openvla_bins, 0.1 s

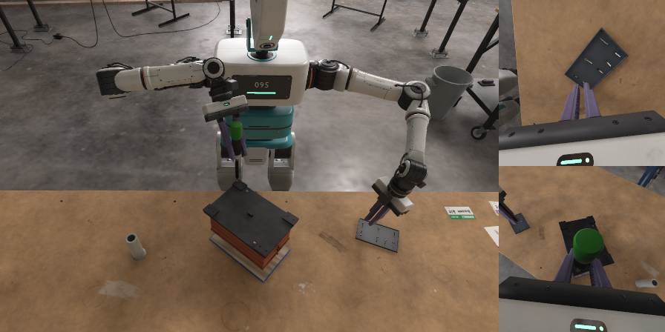R -33 -37 950, 27 95 14, -90 30 -31, 30. L 437 194 1118, -22 68 69, 43 71 -56, 11. Base. Camera 1767, 2 -69 -72

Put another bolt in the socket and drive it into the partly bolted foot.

128 128 128 128 128 128 1 136 132 130 131 118 104 21 128 128 128
